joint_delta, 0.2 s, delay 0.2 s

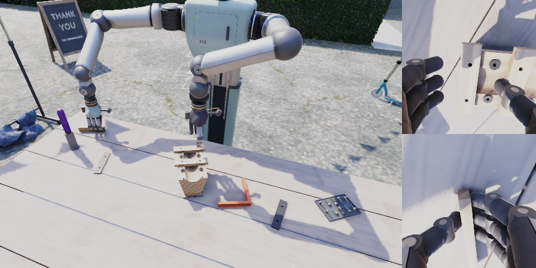R joints 86 74 -127 86 -50 1 84, 409 -552 29, 0 0 -100, 94 34 0, 6, tips 0 -15 144, 23 8 146, 0 9 147, -23 9 146. L joints 97 17 -110 102 -70 4 21, 476 42 180, -2 -1 -100, 90 44 -2, 59, tips 0 39 145, 23 -37 146, 0 -38 146, -23 -38 146. Torso joints 795. Base. Camera 1225 291 807, -75 -24 -61, -32 95 3

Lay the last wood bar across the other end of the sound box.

R518512503514480495498494t500528484i500484492m500483492r500483492 L516518508515516513422498t500499500i500500501m500501500r500501500 T495 B500500500
